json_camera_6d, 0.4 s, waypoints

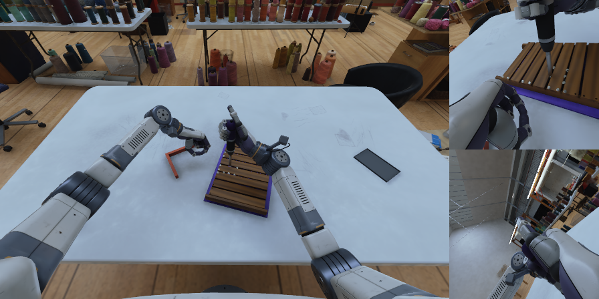R -31 -61 583, -95 -3 -32, -14 -86 49, 0, tips 67 96 78, 21 36 77, 5 36 75, -11 34 71, -29 45 71. L -96 23 762, 17 84 51, -87 37 -31, 0, tips 18 -41 106, 20 -52 107, 7 -45 62, -10 -43 56, -22 -42 51. Base. Head 0 49. Camera 649, 0 -65 -76
{"right": {"position": [-0.031, -0.061, 0.583], "rotation": [0.288, -0.505, -0.814, -0.140, -0.863, 0.486], "gripper": 0.000, "thumb": [0.067, 0.096, 0.078], "index": [0.021, 0.036, 0.077], "middle": [0.005, 0.036, 0.075], "ring": [-0.011, 0.034, 0.071], "little": [-0.029, 0.045, 0.071]}, "left": {"position": [-0.096, 0.023, 0.762], "rotation": [0.452, 0.393, -0.801, -0.875, 0.371, -0.312], "gripper": 0.000, "thumb": [0.018, -0.041, 0.106], "index": [0.020, -0.052, 0.107], "middle": [0.007, -0.045, 0.062], "ring": [-0.010, -0.043, 0.056], "little": [-0.022, -0.042, 0.051]}, "base": [0.000, 0.000, 0.000], "head": [0.001, 0.862]}

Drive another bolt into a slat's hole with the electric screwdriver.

{"right": {"position": [-0.030, -0.058, 0.586], "rotation": [0.288, -0.508, -0.812, -0.140, -0.861, 0.489], "gripper": 0.000, "thumb": [0.064, 0.096, 0.080], "index": [0.021, 0.036, 0.072], "middle": [0.005, 0.038, 0.068], "ring": [-0.012, 0.036, 0.065], "little": [-0.029, 0.044, 0.069]}, "left": {"position": [-0.095, 0.023, 0.763], "rotation": [0.452, 0.392, -0.801, -0.875, 0.370, -0.313], "gripper": 0.000, "thumb": [0.019, -0.046, 0.103], "index": [0.020, -0.048, 0.105], "middle": [0.007, -0.045, 0.062], "ring": [-0.010, -0.043, 0.056], "little": [-0.021, -0.041, 0.051]}, "base": [0.000, 0.000, 0.000], "head": [0.004, 0.862]}
